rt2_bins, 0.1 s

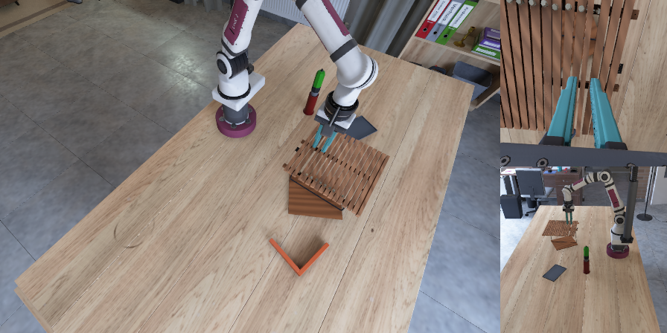R 367 -72 210, 0 0 -100, -100 0 0, 17. Camera 410 -489 725, -28 41 -87, 82 57 0

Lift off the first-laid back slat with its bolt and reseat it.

0 128 128 124 128 128 128 202
